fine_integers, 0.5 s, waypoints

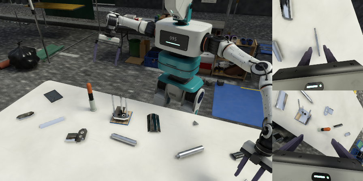R 448 -321 339, 37 0 -93, 71 -64 28, 128. L 513 626 89, 25 -6 -97, 26 97 0, 50. Base. Camera 1147 567 887, -61 -54 -58, -65 76 -2
44760,-32062,33924,26608,12427,5084,12800,51343,62572,8882,3780,28591,-429,5044,0,0,0

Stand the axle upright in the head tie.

44750,-32064,33901,26654,12299,5116,12800,52118,62488,4773,3888,28556,-417,3644,-3,0,-4
